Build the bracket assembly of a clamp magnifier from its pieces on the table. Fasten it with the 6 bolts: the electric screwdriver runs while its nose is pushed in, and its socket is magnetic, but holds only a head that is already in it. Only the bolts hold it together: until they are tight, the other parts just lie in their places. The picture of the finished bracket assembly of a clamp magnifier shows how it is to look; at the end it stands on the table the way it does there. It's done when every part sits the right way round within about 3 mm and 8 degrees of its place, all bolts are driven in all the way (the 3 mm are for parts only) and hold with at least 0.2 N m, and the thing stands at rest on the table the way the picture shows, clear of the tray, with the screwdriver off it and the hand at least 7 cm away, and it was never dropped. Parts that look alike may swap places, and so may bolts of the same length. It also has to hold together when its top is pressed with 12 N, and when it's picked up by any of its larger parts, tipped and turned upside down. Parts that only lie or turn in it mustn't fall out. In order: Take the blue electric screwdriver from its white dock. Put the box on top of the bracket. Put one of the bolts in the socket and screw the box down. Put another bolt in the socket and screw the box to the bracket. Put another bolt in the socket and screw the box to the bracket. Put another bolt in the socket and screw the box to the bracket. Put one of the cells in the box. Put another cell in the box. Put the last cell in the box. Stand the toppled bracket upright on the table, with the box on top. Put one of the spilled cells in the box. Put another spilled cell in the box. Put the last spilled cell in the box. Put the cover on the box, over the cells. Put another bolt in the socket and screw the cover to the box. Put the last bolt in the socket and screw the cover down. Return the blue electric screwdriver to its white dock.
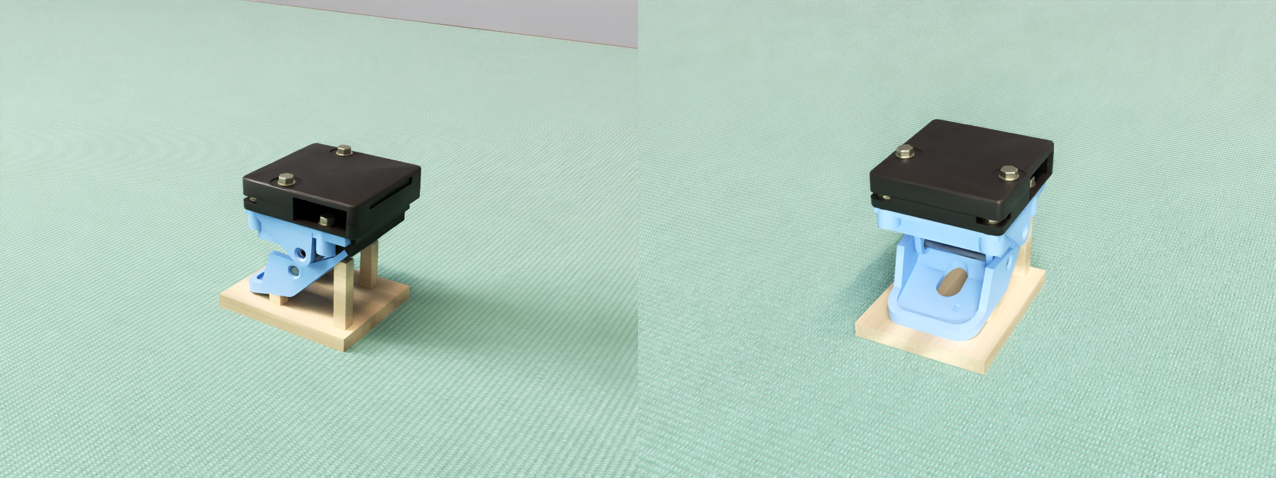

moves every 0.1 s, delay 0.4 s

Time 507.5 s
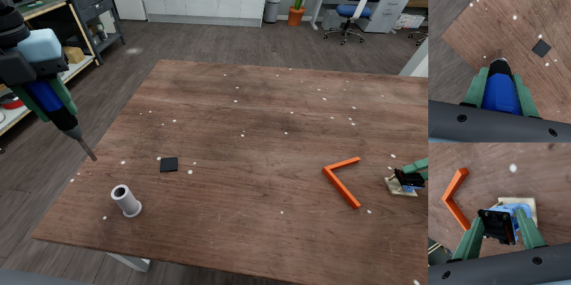C548 R633614325442581508581558490043e628556255 L427557320500600500588500547033e369528276 E508548

R502506499499500498506
hold
hold
hold
hold
hold
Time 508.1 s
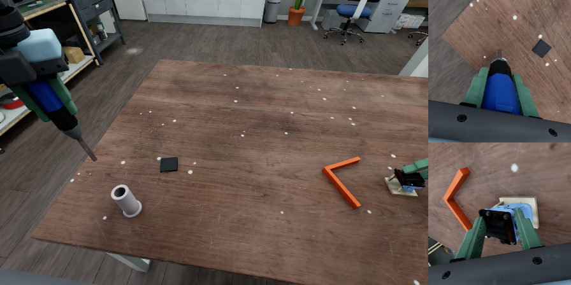C548 R633614325442581508580559490042e628556255 L427557320500600500588500547033e369528276 E508548

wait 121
R501507499
hold
R501508499500500498490
hold
R502508499499500497500
R502509499499499497495
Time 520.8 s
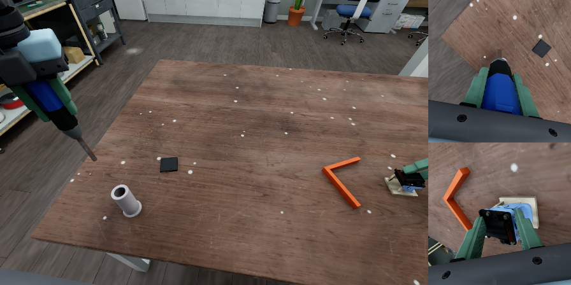C548 R633614325442581508580559490042e628556255 L427557320500600500588500547033e369528276 E508548

R502509499499499497500
hold
R502509499499500497505
hold
hold
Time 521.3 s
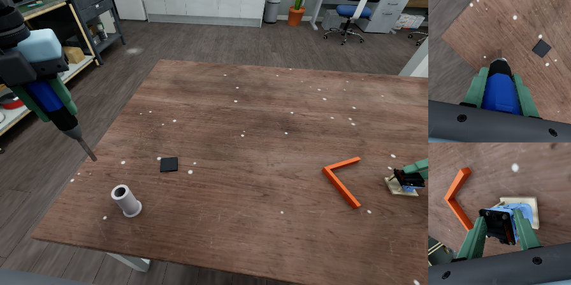C548 R633613325441580508580559490040e628556255 L427557320500600500588500547033e369528276 E508548

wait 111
R502508500499500496509
hold
R501507500499500497514
hold
R500503500500499498492
R501502500
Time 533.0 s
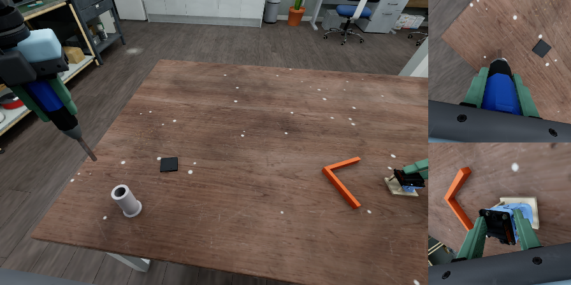C548 R633613325442581508580559490040e628556255 L427557320500600500588500547033e369528276 E508548

R500501500500500499496
R500500501
R500498501
R499496501
R500496500500500499505
